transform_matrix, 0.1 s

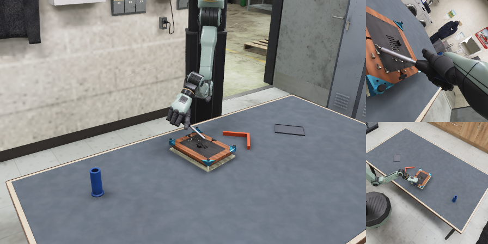R 655 -223 73, 10 -37 -92, 91 -33 23, 0, tips 79 115 94, 28 50 101, 7 44 89, -15 43 80. Base. Camera 2132 -265 836, -90 5 -44, 5 100 1
matrix: 0.391 0.915 0.103 0.655 0.870 -0.330 -0.367 -0.223 -0.302 0.234 -0.924 0.073; gripper: 0.000; thumb: 0.079 0.115 0.094; index: 0.028 0.050 0.101; middle: 0.007 0.044 0.089; ring: -0.015 0.043 0.080
base: 0.000 0.000 0.000

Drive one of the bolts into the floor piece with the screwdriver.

matrix: 0.391 0.914 0.104 0.658 0.871 -0.331 -0.364 -0.218 -0.298 0.233 -0.926 0.074; thumb: 0.079 0.115 0.096; index: 0.028 0.051 0.093; middle: 0.007 0.046 0.082; ring: -0.015 0.045 0.075
